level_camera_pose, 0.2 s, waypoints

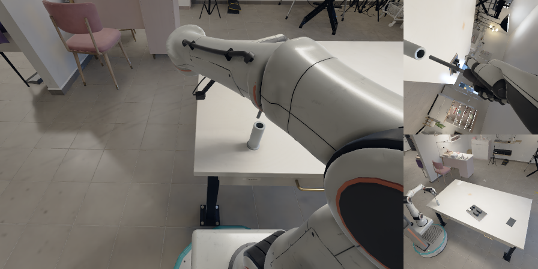R 246 311 394, 80 31 -52, 54 0 84, 0, tips 91 136 113, 30 59 113, 8 50 90, -16 54 92, -40 56 77. Base. Head 0 50. Camera 592, 0 77 64, 100 0 0
R561578349580531448554500584000t500500500i500500500m500500500r500500500l500500500 B500500500 E500500

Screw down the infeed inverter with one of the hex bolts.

Rt500499501i500500496m500500496r499501496
